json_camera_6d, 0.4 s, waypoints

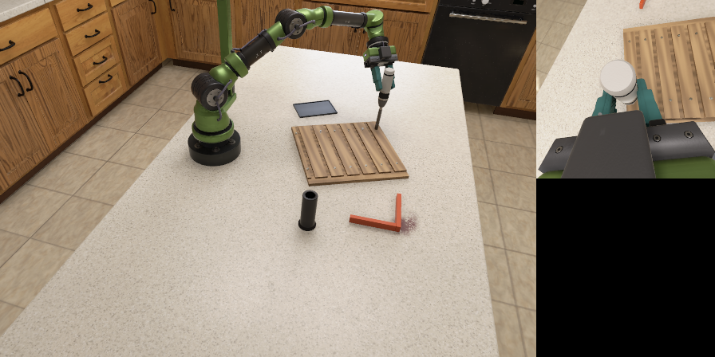R 378 -299 1250, 15 99 -7, -98 14 -17, 33. Camera 772, 1 -75 -66
{"arm": {"position": [0.378, -0.299, 1.250], "rotation": [0.155, -0.094, -0.983, -0.976, 0.138, -0.167], "gripper": 0.033}}

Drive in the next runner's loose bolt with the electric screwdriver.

{"arm": {"position": [0.377, -0.305, 1.244], "rotation": [0.167, -0.087, -0.982, -0.972, 0.151, -0.179], "gripper": 0.023}}
